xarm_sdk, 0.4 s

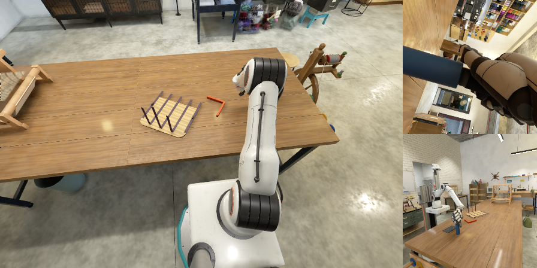R 711 -426 148, -33 -89 -30, 91 -39 16, 0, tips 91 136 113, 32 76 117, 7 69 106, -17 69 105, -41 64 86. Base. Camera 11 147 789, 53 -6 -85, -12 -99 0
arm.set_servo_cartesian([710.9, -425.6, 147.8, 152.1, 69.9, 40.2])
arm.set_gripper_position(0)
arm.move_thumb(91.2, 136.2, 112.5)
arm.move_index(31.6, 75.7, 116.8)
arm.move_middle(7.1, 69.3, 105.9)
arm.move_ring(-17.0, 68.7, 104.9)
arm.move_little(-41.2, 64.0, 85.9)
base.move(0.0, 0.0, 0.0)

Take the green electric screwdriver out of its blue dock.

arm.set_servo_cartesian([711.2, -424.1, 147.5, 152.4, 70.0, 40.8])
arm.move_thumb(91.7, 136.4, 112.5)
arm.move_index(31.7, 74.8, 114.4)
arm.move_middle(7.1, 68.6, 103.1)
arm.move_ring(-17.0, 67.4, 102.3)
arm.move_little(-41.2, 64.0, 84.9)
base.move(-0.1, -0.1, 0.0)
